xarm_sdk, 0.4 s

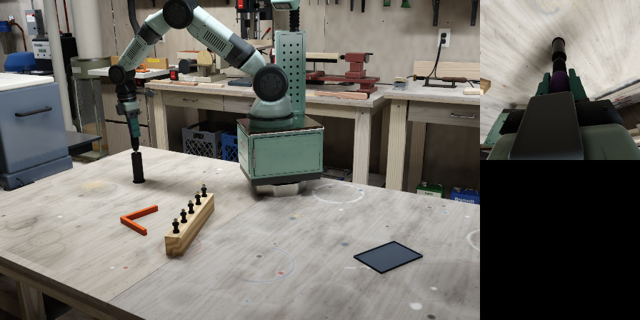R -215 -492 193, -2 10 -99, -97 -26 0, 35. Camera 1541 -449 627, -93 19 -31, 21 98 -3
arm.set_servo_cartesian([-215.2, -491.9, 193.0, -179.9, 5.9, -75.1])
arm.set_gripper_position(313)

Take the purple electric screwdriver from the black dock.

arm.set_servo_cartesian([-214.7, -491.1, 258.9, -180.0, 5.9, -75.2])
arm.set_gripper_position(0)
